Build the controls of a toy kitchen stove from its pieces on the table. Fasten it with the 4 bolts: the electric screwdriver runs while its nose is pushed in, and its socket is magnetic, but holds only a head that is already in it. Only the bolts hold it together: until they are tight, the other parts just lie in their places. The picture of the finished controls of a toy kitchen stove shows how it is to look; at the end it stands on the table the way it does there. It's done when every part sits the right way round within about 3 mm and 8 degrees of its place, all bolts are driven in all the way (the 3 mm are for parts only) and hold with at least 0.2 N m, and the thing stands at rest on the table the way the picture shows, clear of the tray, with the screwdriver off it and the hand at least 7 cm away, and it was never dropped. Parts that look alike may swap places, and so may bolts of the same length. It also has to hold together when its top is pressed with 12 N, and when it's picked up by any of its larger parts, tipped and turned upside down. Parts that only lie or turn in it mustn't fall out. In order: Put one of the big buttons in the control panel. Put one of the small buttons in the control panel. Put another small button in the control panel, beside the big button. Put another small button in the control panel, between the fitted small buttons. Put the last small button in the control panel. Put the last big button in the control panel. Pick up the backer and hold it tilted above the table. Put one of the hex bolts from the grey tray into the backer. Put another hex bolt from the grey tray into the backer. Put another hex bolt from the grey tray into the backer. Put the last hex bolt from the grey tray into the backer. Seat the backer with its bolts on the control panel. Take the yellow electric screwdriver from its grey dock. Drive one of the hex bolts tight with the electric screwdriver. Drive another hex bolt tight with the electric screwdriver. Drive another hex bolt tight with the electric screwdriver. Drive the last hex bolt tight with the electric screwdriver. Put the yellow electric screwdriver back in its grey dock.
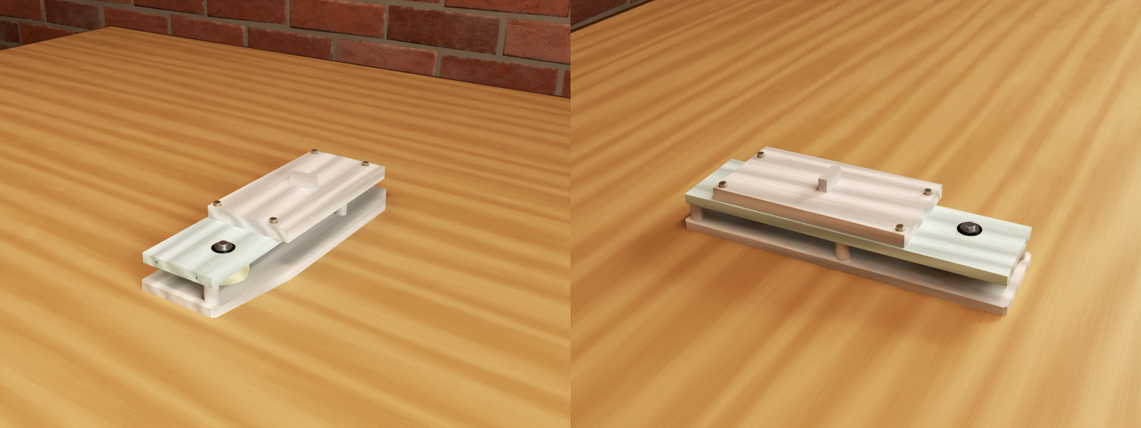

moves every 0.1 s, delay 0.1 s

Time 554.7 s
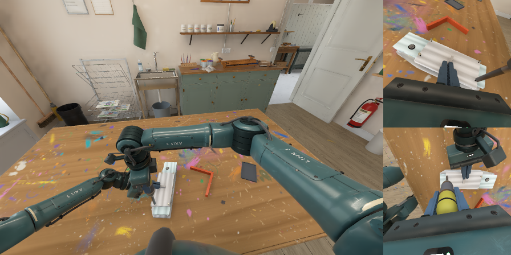C537 R464614313500600501479499598034e539557316 L464648333581556520523501403003e394586259

R499504502
hold
R498504501
R498503500
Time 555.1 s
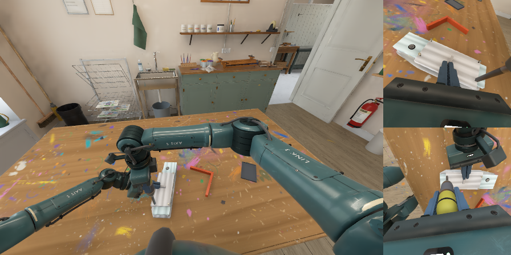C537 R464614314500600500478500598034e538557316 L464648333580556520523501403003e394586260

R499504499
hold
hold
R500503500
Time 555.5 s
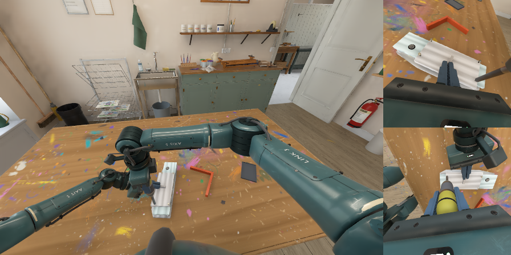C537 R463614313501600501479499598034e538557316 L464648333580556520523501403003e394586260

R500504501
hold
hold
hold
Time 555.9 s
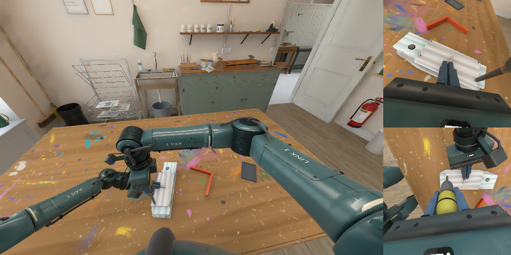C537 R464614313500600501479499598034e538557316 L464648333580556520523501403003e394586260

hold
hold
Re500491502
hold
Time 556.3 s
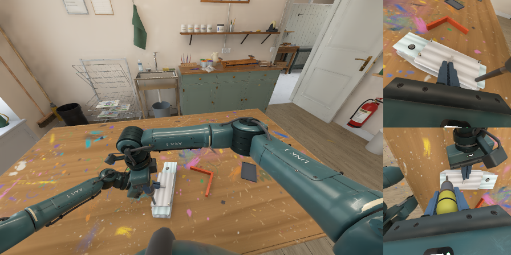C537 R464614313500600501479499598034e538556316 L464648333580556520523501403003e394586259

hold
R499504500
hold
hold
